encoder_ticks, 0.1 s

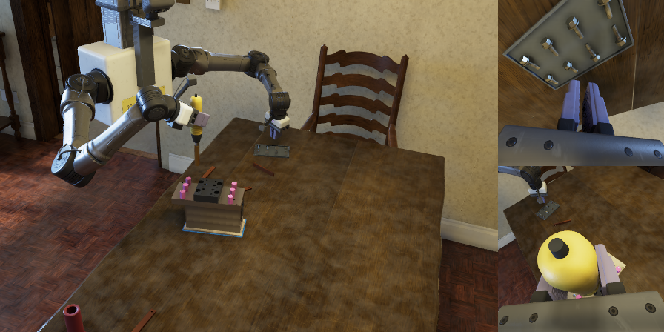R joints 69 40 -33 97 -72 80 -27, 553 -174 404, 16 87 -47, 98 -18 0, 35. L joints 55 73 -67 114 74 -97 120, 404 432 72, -14 18 -97, -97 14 17, 9. Torso joints 491. Base. Camera 1512 -1136 1046, -54 67 -51, 77 64 4
2836,2508,1673,3147,1232,2953,1740,35,2675,2876,1286,3342,2892,941,3419,9,491,0,0,2048

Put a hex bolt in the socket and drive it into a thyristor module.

2837,2508,1673,3146,1232,2953,1740,20,2655,2883,1302,3337,2888,950,3628,9,491,0,0,2048
